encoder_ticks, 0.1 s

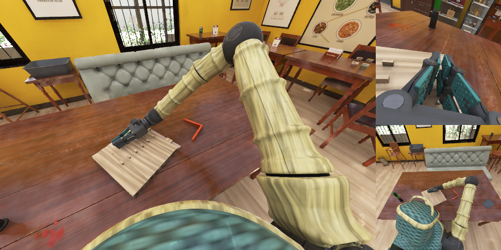R joints 118 8 40 104 51 -48 40, 575 244 63, -44 86 -26, 89 45 0, 6. Torso joints 457. Base. Camera 131 -17 550, 71 -14 -69, -20 -98 0
3389,2137,2506,3234,2628,1496,2499,6,457,0,0,2048

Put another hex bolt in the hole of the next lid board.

3386,2137,2505,3233,2627,1497,2497,0,457,0,0,2048
